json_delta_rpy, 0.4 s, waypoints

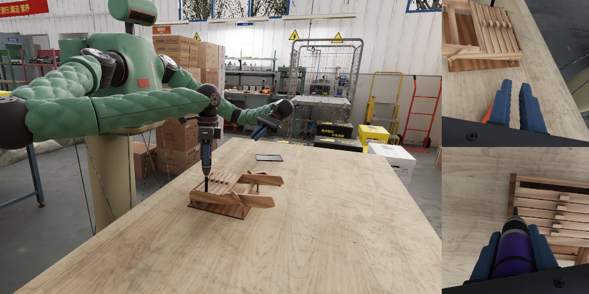R 607 -315 949, 0 0 -100, -32 95 0, 34. L 688 26 956, -47 -67 -57, -87 45 20, 12. Camera 947 -1071 1248, -34 89 -29, 93 37 3

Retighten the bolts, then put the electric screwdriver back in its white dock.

{"right": {"position": {"x": 10.4, "y": -4.7, "z": 4.0}, "rotation": {"roll": 1.3, "pitch": 2.8, "yaw": 0.1}, "grip": 0.22}, "left": {"position": {"x": 0.1, "y": 0.0, "z": 0.0}}}
